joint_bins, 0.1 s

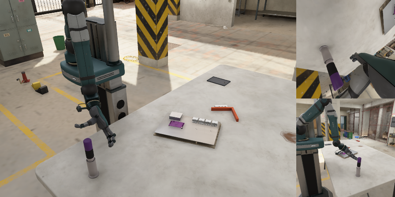R joints -68 43 130 -49 -114, 294 477 177, 81 53 -25, -56 56 -61, 96, tips 15 -36 106, 21 130 107, 4 130 108. Torso joints 716. Base. Camera 683 1269 815, -59 -65 -48, -73 68 -4

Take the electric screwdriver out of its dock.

128 129 127 127 126 255 128 128 128 128 128 128 128 128 128 128 128 128 128
